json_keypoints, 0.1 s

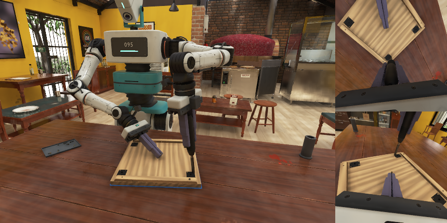R 436 245 32, 29 79 -54, 94 -34 1, 2. L 511 379 152, -7 12 -99, -90 42 12, 30. Base. Camera 1079 442 440, -92 -23 -31, -24 97 1
{"right": {"points": [400.5, 150.0, 97.4, 425.5, 248.3, 32.4, 445.8, 240.9, 32.6]}, "left": {"points": [520.1, 364.7, 270.9, 488.9, 389.7, 155.1, 533.5, 368.9, 149.2]}, "base": [0.0, 0.0, 0.000]}

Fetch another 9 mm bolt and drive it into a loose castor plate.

{"right": {"points": [401.4, 149.5, 82.8, 426.2, 245.2, 13.9, 445.2, 238.1, 14.0]}, "left": {"points": [527.9, 360.8, 268.3, 507.1, 382.2, 151.7, 525.6, 373.6, 148.6]}}
